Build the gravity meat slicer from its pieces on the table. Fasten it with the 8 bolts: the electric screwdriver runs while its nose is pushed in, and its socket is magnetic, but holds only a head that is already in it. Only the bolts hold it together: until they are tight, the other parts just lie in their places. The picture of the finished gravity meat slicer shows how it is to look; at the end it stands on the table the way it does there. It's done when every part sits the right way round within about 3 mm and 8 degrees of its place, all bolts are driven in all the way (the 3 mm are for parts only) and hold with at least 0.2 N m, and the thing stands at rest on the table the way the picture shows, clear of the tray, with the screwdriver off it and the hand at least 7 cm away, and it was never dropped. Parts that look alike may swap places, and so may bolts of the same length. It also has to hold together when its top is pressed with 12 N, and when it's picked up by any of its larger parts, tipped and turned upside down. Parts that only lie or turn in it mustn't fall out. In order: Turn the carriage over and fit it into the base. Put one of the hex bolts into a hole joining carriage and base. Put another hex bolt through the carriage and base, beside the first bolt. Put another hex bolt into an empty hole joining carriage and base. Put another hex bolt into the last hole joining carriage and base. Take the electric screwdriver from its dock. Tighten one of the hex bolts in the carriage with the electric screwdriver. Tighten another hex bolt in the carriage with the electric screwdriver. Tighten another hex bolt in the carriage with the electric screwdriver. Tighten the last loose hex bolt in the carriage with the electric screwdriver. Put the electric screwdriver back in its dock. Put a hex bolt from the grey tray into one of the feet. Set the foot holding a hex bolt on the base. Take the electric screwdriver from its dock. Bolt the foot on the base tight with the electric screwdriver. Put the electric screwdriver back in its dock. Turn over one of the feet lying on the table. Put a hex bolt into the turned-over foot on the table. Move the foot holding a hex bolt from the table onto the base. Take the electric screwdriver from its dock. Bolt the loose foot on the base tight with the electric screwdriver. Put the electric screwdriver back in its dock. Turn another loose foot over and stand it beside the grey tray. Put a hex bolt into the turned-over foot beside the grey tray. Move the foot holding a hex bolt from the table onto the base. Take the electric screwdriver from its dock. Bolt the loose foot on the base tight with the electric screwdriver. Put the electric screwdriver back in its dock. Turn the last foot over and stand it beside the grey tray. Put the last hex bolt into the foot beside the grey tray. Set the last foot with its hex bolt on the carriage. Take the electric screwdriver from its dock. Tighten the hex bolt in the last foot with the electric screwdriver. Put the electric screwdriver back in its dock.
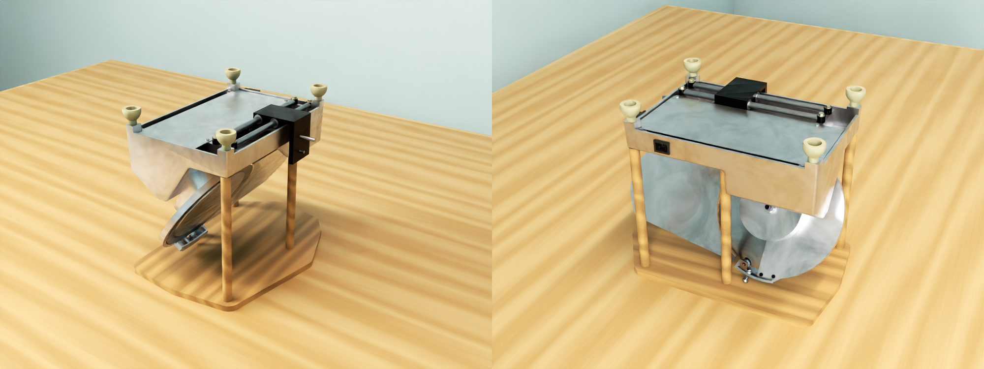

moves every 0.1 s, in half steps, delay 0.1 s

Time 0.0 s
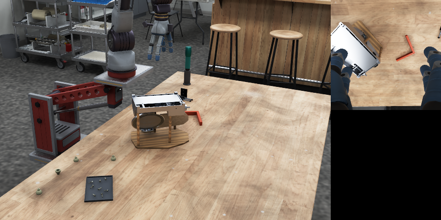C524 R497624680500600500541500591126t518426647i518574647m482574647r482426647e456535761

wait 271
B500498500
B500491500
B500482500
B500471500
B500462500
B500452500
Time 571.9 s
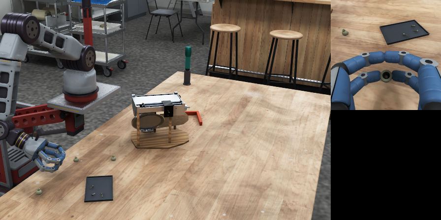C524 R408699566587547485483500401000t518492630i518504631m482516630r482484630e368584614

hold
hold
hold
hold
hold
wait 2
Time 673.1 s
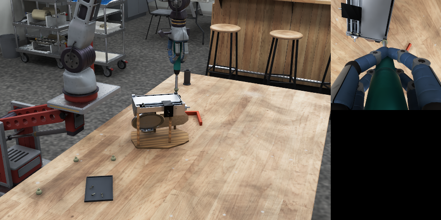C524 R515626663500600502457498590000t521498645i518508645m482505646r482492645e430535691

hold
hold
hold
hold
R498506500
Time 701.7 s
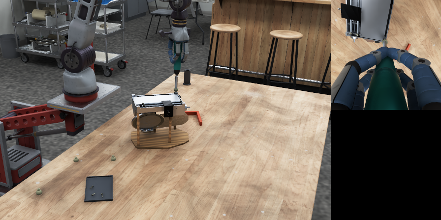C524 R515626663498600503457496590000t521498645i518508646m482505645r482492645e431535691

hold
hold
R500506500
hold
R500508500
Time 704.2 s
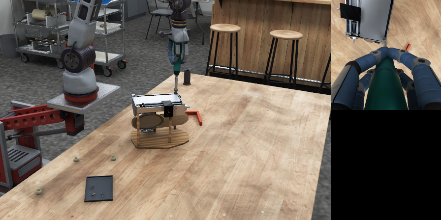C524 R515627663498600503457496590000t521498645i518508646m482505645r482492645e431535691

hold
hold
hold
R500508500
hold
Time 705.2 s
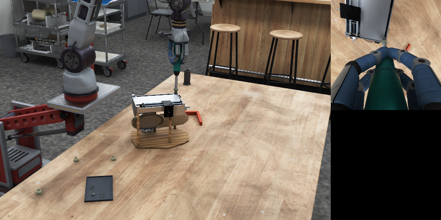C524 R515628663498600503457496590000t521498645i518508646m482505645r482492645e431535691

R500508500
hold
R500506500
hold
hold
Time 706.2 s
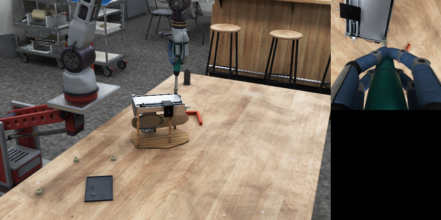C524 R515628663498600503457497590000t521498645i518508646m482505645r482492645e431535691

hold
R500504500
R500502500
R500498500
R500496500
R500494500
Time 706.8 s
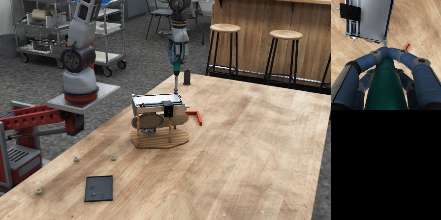C524 R515627663498600503457497590000t521498645i518508646m482505645r482492645e431535691

R500492500
R500488500
R500484500
R500484500
R500490500
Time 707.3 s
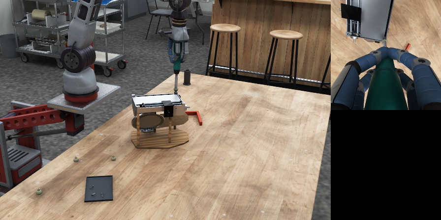C524 R515626663498600503457497590000t521498645i518508646m482505645r482492645e431535691

hold
R500494500
hold
R500498500
hold
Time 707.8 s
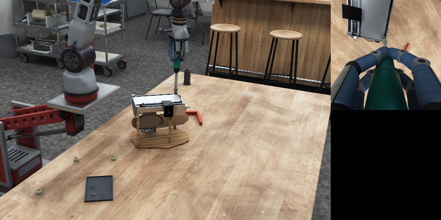C524 R515624663498600503457496590000t521498645i518508646m482505645r482492645e431535691

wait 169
R500496500
R500494500
R500490500
R500486500
R502482502
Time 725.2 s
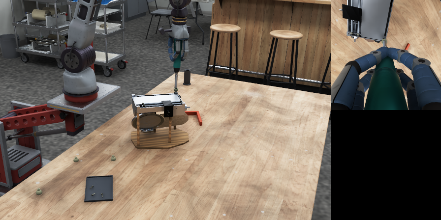C524 R515623663498600503457496590000t521498645i518508646m482505645r482492645e430535691

R505478508500502500500
R515476517500504500500
R526478528500508500500
R539482541500514500500
R550484556500520500500
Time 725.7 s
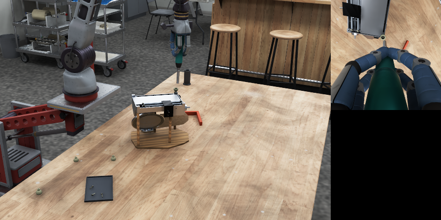C524 R518619667498600503460496592000t521498645i518508646m482505645r482493645e432535692

R559486569500522500500
R564490575500524500500
R566490577500526500500
R566488577500526500500
R566486579500526498500
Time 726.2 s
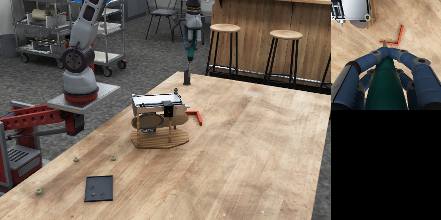C524 R534616685498600503480497598000t521499645i518508646m482505645r482493645e444539696

R566488581500526498500
R563490585500526500500
R557494587500524500500
R547494592500526498500
R537494595500526498500
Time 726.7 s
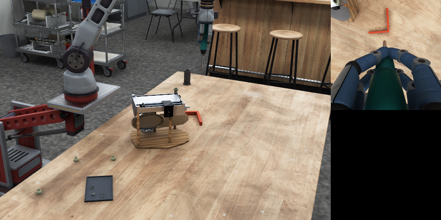C524 R548614704499600502500498600000t521499645i518508646m482505645r482493645e455545702

R528494599500526500500m500469478
R520496600500524500500
R516498602500524500500
R514498603500526498500
R516498604500526500500
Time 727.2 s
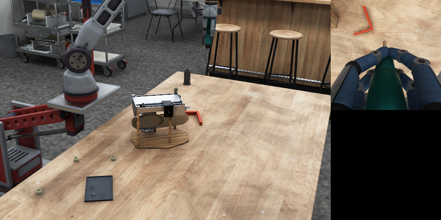C524 R555613729500600502523498597000t521499645i518508646m482505645r482493645e462550712

R516498606500524500500
R518502604500524500500
R514502601500526500500
R510506599500526500500
R502514600500526500500
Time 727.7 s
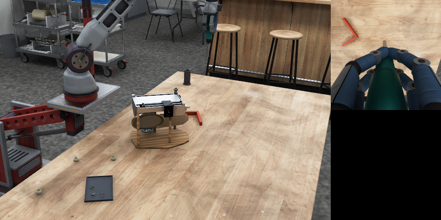C524 R559614758500600501546499589000t521498645i518508646m482505645r482493645e471561728

R492522598500526500500
R485530593502526500500
R475536588502526500500
R467542584500524500500
R461546581500524500500
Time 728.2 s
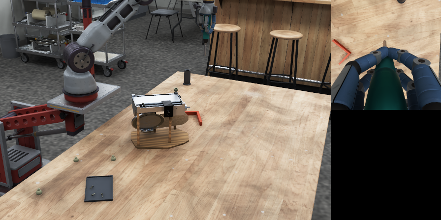C524 R556621782500600501565499576000t521499645i518508646m482505645r482493645e471566739

R462550579500526500500
R462552579500526500500
R463554581500524500500
R465552582500524500500
R467550584500524500500
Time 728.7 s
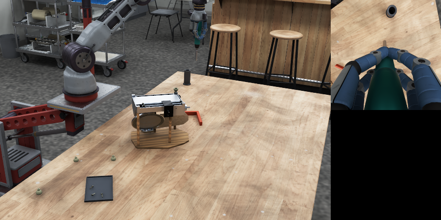C524 R546635802500600500580500560000t521499645i518508646m482505645r482493645e468570750

R472544578500524500500
R475538566502520500500
R478528550502516500500
R483518535500510500500
R492510521500506500500
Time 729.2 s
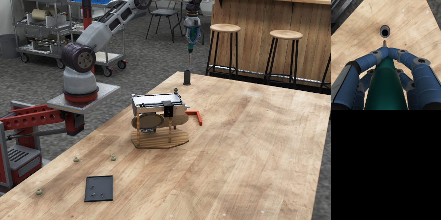C524 R540644818500600500589500546000t521499645i518508646m482504645r482493645e467575757

hold
R500498502
hold
hold
hold
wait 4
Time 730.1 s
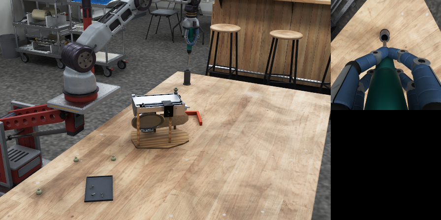C524 R539646821500600500590500544000t521499645i518508646m482504645r482493645e467577759

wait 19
R498502502
R496510504
R496520506500500498500
R494528506
R494536506500500498500
R496542504
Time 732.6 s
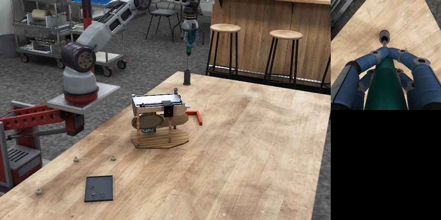C524 R538651822501600500590499544000t521499645i518508646m482504645r482493645e466577760

R498548502
R500552502
R500554500
R500554500
R500550500
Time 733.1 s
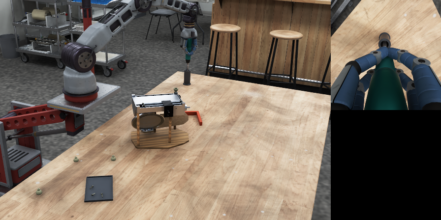C524 R538664822502600500590498544000t521499645i518508646m482504645r482493645e468580761

R500546500
R498534498
R500522500
R500512500
R500510500
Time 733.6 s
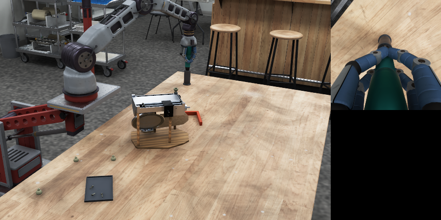C524 R538673822502600500590498544000t521499645i518508646m482504645r482493645e469582762

hold
R500502500
hold
hold
hold
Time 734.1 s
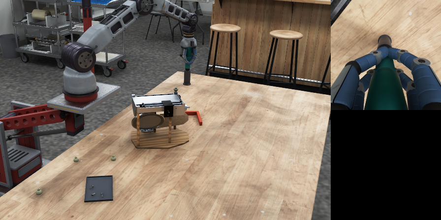C524 R538675822502600500590498544000t521499645i518508646m482504645r482493645e469583763

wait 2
R500500500t498520487i500467479m500470479r500532479
Rt498506495i500481489m500484489r500519489
Rt498480502i500510500m500514500r500489500
Rt498466503i500532502m500531502r500467502
Rt499459502i500537501m500536502r500463501
R498500500500500500500t498467500m500535501r500464500
Rt499486499i500513499m500517499r500485499
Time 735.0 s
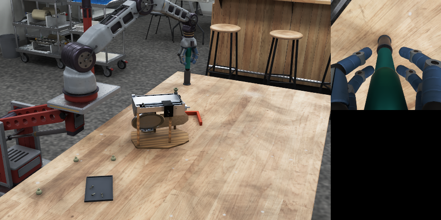C524 R538675822502600500590498544057t520463647i518536647m482532647r482464647e469583763

Rt499498500m500506500r500497500
R500502500
Ri500499500m500499500
hold
Rr500501500
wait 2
Rt500498501i500502501m500502501r500498501
Rt500490502i500510502m500510502r500490502
Rt500479502i500521502m500521502r500479502
Rt500476500i500524500m500526500r500476500
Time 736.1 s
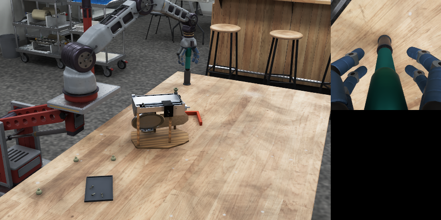C524 R538675822502600500590498544082t518451648i518549648m482548648r482451648e469583763

Rt500480498i500522498m500522498r500479498
hold
Rt500494498
Rt500497499
Rt500499500
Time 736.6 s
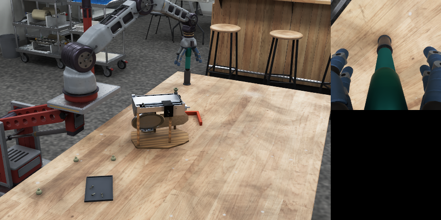C524 R538675822502600500590498544126t518427647i518574647m482574647r482427647e469583763

hold
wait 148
R500496500
R500490500
R502474500
R500456502
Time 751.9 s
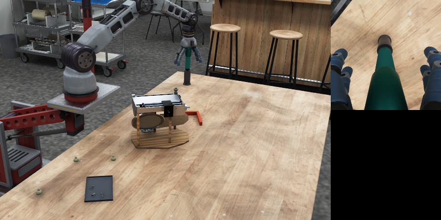C524 R538674822502600500590498544126t518426647i518574647m482574647r482427647e469582762

R500438502
R498422500
R500414494
R505412488
R510422477500498500500t500503500i500497500m500497500r500503500
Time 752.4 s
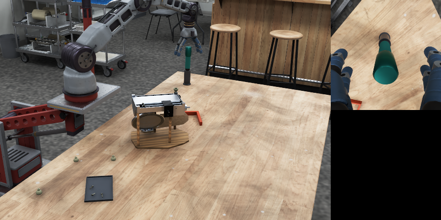C524 R537658822502600501590498544126t518426647i518574647m482574647r482427647e467577760

R517430461500496500500t500507500i500493500m500493500r500506500
R525440442500494502500t500510500i500490500m500491500r500509500
R536450427500494502500t500511500i500490500m500490500r500510500
R541456415500492500500t500509499i500490499m500490499r500510499
R539456411500492500500t500507500i500489500m500489500r500510500
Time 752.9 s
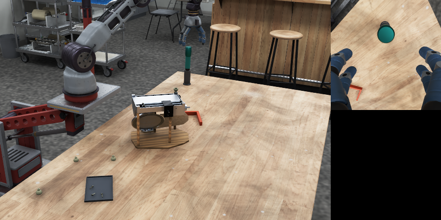C524 R543641811502600501588498547112t518436647i518564647m482564647r482436647e467571753

R535456408500490502500t500505500i500489500m500490500r500510500
R535456407500490502500t500505500i500489500m500489500r500511500
R535458407500492500500t500506500i500489499m500489499r500511500
R532458404500492500500t500507500i500489494m500489495r500511496
R528458404500492500500t500508500i500489490m500489491r500511491
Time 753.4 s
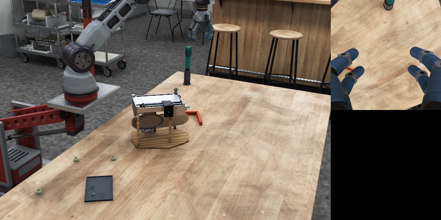C524 R553629785501600502584498554083t518447647i518546646m482546646r482453647e469564738

R526460402500490500500t500509498i500489486m500489487r500511487
R522464399500492500500t500509495i500490489m500490488r500510487
R518470397500492502500t500509491i500490493m500490492r500510491
R514476395500492502500t500509489i500490498m500490497r500510496
R511484390500490502500t500509489i500497499m500497499r500505499
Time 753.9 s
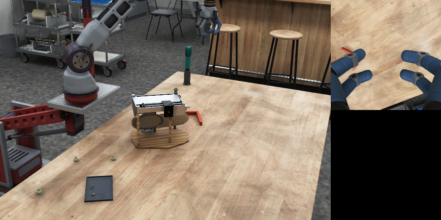C524 R559620760500600502580498561051t518462640i518529631m482529631r482471631e470559725

R509490390500490500500t500510493i500496500m500496500r500504500
R505494392500492500500t500508496m500497500r500503500
R500498394500492500500t500507499i500497500
R494500393500492502500t500499502i500499500m500499500r500501500
R490500393500490502500t500503500i500499500m500499500
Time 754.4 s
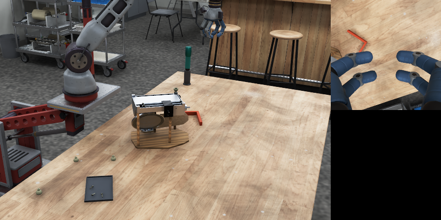C524 R560618733500600503574498567033t518474631i518524631m482523631r482477631e467554712

R488500395500492500500
R484498394500492500500
R480498394500492502500
R478500394500490502500
R476502394500490500500
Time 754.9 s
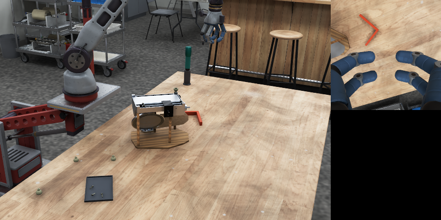C524 R556618706498600504569499572031t518476631i518523631m482523631r482477631e463550701

R474502394500492500500
R470500393500492502500
R464500395498492502500
R460500397498490502500
R456502398500490502500
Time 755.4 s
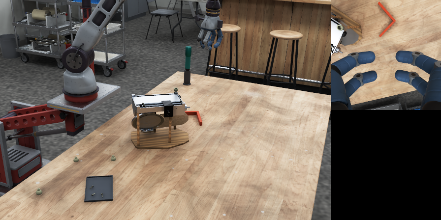C524 R550618681497600504564499577030t518477631i518523631m482523631r482477631e459548693

R456504400500492502500
R449500404500492500500
R445500407500492500500
R439498409500492502500
R435498409500490502500
